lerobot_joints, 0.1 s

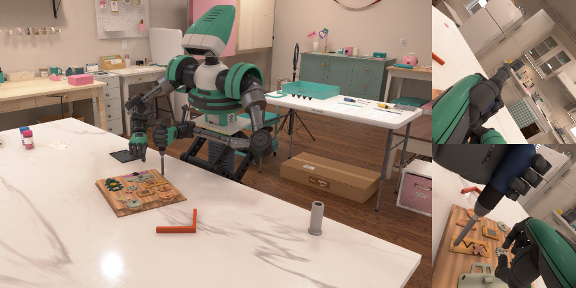R joints 54 35 -64 106 43 -41 15, 516 48 96, 21 28 -94, 59 73 35, 3, tips 17 34 107, 18 60 108, 6 44 74, -10 40 66, -21 40 60. L joints 35 42 -64 128 130 74 -5, 510 71 236, 82 -56 8, -56 -83 -3, 0, tips 66 -95 79, 22 -37 74, 5 -36 73, -11 -29 66, -28 -39 71. Torso joints 229. Base. Camera 1405 1267 713, -70 -63 -34, -68 74 2
{"right_j1.pos": 54.4, "right_j2.pos": 34.6, "right_j3.pos": -64.0, "right_j4.pos": 106.1, "right_j5.pos": 43.1, "right_j6.pos": -40.9, "right_j7.pos": 15.3, "right_grip.pos": 3, "right_thumb_x.pos": 17.3, "right_thumb_y.pos": 33.6, "right_thumb_z.pos": 106.5, "right_index_x.pos": 18.3, "right_index_y.pos": 60.0, "right_index_z.pos": 108.2, "right_middle_x.pos": 6.3, "right_middle_y.pos": 43.7, "right_middle_z.pos": 74.1, "right_ring_x.pos": -9.7, "right_ring_y.pos": 39.9, "right_ring_z.pos": 65.9, "right_little_x.pos": -21.5, "right_little_y.pos": 39.5, "right_little_z.pos": 59.7, "left_j1.pos": 35.1, "left_j2.pos": 42.2, "left_j3.pos": -64.5, "left_j4.pos": 127.7, "left_j5.pos": 129.8, "left_j6.pos": 73.8, "left_j7.pos": -5.0, "left_grip.pos": 0, "left_thumb_x.pos": 65.5, "left_thumb_y.pos": -95.1, "left_thumb_z.pos": 79.4, "left_index_x.pos": 21.7, "left_index_y.pos": -36.8, "left_index_z.pos": 73.6, "left_middle_x.pos": 4.6, "left_middle_y.pos": -36.1, "left_middle_z.pos": 73.4, "left_ring_x.pos": -11.4, "left_ring_y.pos": -29.4, "left_ring_z.pos": 66.0, "left_little_x.pos": -28.0, "left_little_y.pos": -38.8, "left_little_z.pos": 71.1, "t1.pos": 229.1, "forward.pos": 0.0, "left.pos": 0.0, "turn_left.pos": 0.0}

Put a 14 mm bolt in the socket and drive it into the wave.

{"right_j1.pos": 54.4, "right_j2.pos": 34.6, "right_j3.pos": -64.0, "right_j4.pos": 106.1, "right_j5.pos": 43.1, "right_j6.pos": -40.9, "right_j7.pos": 15.3, "right_grip.pos": 3, "right_thumb_x.pos": 17.3, "right_thumb_y.pos": 33.7, "right_thumb_z.pos": 106.5, "right_index_x.pos": 18.2, "right_index_y.pos": 59.2, "right_index_z.pos": 108.1, "right_middle_x.pos": 6.2, "right_middle_y.pos": 43.8, "right_middle_z.pos": 73.6, "right_ring_x.pos": -9.7, "right_ring_y.pos": 39.6, "right_ring_z.pos": 65.6, "right_little_x.pos": -21.0, "right_little_y.pos": 39.3, "right_little_z.pos": 59.2, "left_j1.pos": 35.0, "left_j2.pos": 42.2, "left_j3.pos": -64.5, "left_j4.pos": 127.3, "left_j5.pos": 129.7, "left_j6.pos": 73.6, "left_j7.pos": -5.0, "left_grip.pos": 0, "left_thumb_x.pos": 64.4, "left_thumb_y.pos": -95.2, "left_thumb_z.pos": 79.7, "left_index_x.pos": 21.7, "left_index_y.pos": -38.1, "left_index_z.pos": 67.9, "left_middle_x.pos": 4.7, "left_middle_y.pos": -38.4, "left_middle_z.pos": 66.7, "left_ring_x.pos": -11.8, "left_ring_y.pos": -32.4, "left_ring_z.pos": 60.0, "left_little_x.pos": -28.1, "left_little_y.pos": -39.5, "left_little_z.pos": 68.7, "t1.pos": 229.1, "forward.pos": 0.0, "left.pos": 0.0, "turn_left.pos": 0.0}
